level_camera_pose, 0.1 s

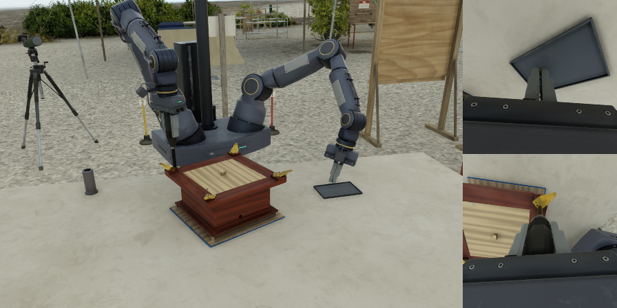R -204 382 1164, 1 100 0, -72 1 69, 31. L 351 617 1270, -29 95 -11, 87 21 -45, 2. Base. Camera 659, -1 37 93, 100 3 0
R449595541501600500428501569031 L588654568471595489587521455002 B500500500

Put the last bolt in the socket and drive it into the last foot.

R449597541501600499428501570021 L589654567466593487594533488002
